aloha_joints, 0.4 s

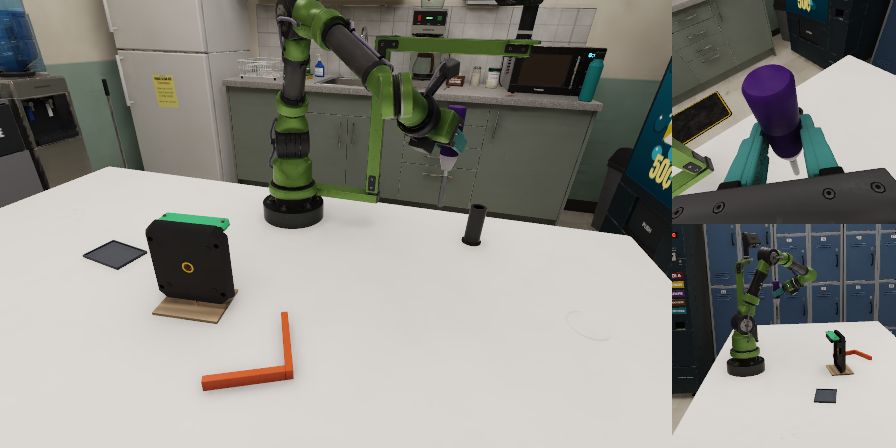R joints -27 22 21 95 18 106 30, 143 386 286, -77 43 -47, 49 87 0, 35. Camera 877 353 468, -86 -22 -47, -26 96 3
[-0.463, 0.379, 0.366, 1.657, 0.317, 1.849, 0.518, 0.38]

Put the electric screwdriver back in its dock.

[-0.686, 0.526, 0.456, 1.479, 0.260, 1.819, 0.606, 0.27]
